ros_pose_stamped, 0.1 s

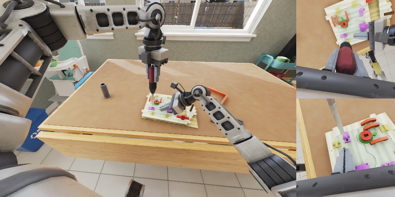R 490 78 55, 0 71 -71, 100 0 0, 2. L 491 138 235, 1 -3 -100, -42 -91 3, 34. Base. Head 20 42. Camera 119 28 458, 70 25 -67, 34 -94 0
right_pose: {position: {x: 0.4896, y: 0.0777, z: 0.0553}, orientation: {x: -0.652, y: -0.655, z: -0.271, w: 0.270}}
right_gripper: {position: 0.0018}
left_pose: {position: {x: 0.4915, y: 0.1385, z: 0.2348}, orientation: {x: 0.976, y: -0.217, z: 0.008, w: 0.015}}
left_gripper: {position: 0.0342}
base: {forward: 0.0000, left: 0.0000, turn_left: 0.000}
head: {pan: 0.342, tilt: 0.732}

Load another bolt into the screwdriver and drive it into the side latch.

right_pose: {position: {x: 0.5065, y: 0.0699, z: 0.0848}, orientation: {x: -0.652, y: -0.655, z: -0.271, w: 0.269}}
right_gripper: {position: 0.0002}
left_pose: {position: {x: 0.5144, y: 0.1514, z: 0.2550}, orientation: {x: 0.971, y: -0.215, z: 0.025, w: 0.097}}
left_gripper: {position: 0.0004}
base: {forward: -0.0001, left: 0.0001, turn_left: 0.000}
